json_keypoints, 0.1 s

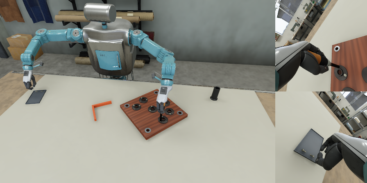R 518 -482 804, 1 0 -100, 99 13 1, 1, tips 17 35 106, 18 59 108, 7 43 74. L 692 477 894, 3 11 -99, -98 18 -1, 18, tips 15 -23 124, 25 -59 126, 7 -54 125. Base. Camera 1351 481 1550, -76 -16 -63, -18 98 -3
{"right": {"points": [516.5, -481.9, 923.9, 507.0, -483.1, 803.8, 528.1, -480.3, 804.0], "thumb": [17.2, 34.7, 106.1], "index": [18.1, 59.0, 108.2], "middle": [6.5, 43.0, 74.0]}, "left": {"points": [689.0, 464.0, 1012.8, 673.6, 480.4, 893.3, 711.3, 473.5, 893.7], "thumb": [14.7, -23.3, 124.5], "index": [24.5, -59.3, 125.7], "middle": [6.7, -53.9, 125.1]}, "base": [0.0, 0.0, 0.000]}

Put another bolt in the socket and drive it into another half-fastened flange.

{"right": {"points": [516.9, -481.7, 923.7, 507.4, -482.8, 803.6, 528.4, -480.0, 803.8], "thumb": [17.1, 35.1, 106.2], "index": [18.1, 58.9, 108.1], "middle": [6.5, 43.2, 74.2]}, "left": {"points": [689.3, 464.1, 1008.0, 681.0, 479.0, 888.7, 703.9, 474.9, 888.8], "thumb": [18.7, -52.2, 115.4], "index": [20.7, -41.4, 118.7], "middle": [5.4, -45.2, 121.1]}}
